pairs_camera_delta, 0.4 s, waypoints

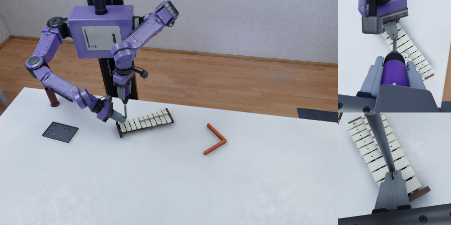R -223 34 1320, 75 45 49, 2 72 -70, 2. L -193 -82 1200, -9 69 72, 41 -63 65, 37. Base. Camera 1040, -1 -70 -72

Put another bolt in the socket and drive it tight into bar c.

R: position x=+0 y=-2 z=+0 rotation rx=+0.0 ry=-0.1 rz=-0.2 grip=-2 | L: position x=+1 y=-3 z=+3 rotation rx=-0.9 ry=-0.1 rz=+0.1 grip=-10
